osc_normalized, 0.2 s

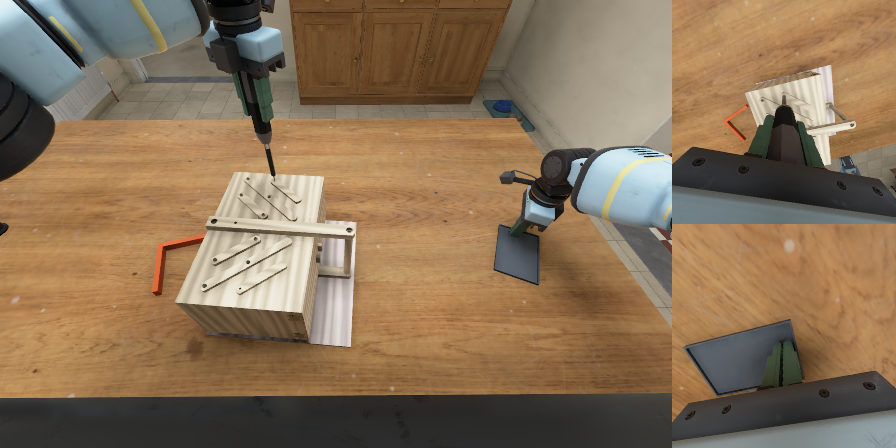R 598 -460 17, 0 0 -100, 90 -44 0, 2. L 624 130 330, -1 0 -100, -52 -85 0, 29. Base. Camera 172 0 584, 62 0 -78, -1 -100 0

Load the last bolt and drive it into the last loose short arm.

[0.002, 0.005, 0.040, 0.000, 0.000, 0.000, 0.99, 0.000, 0.000, 0.000, 0.000, 0.000, 0.000, 1.00, 0.000, 0.000, 0.000]
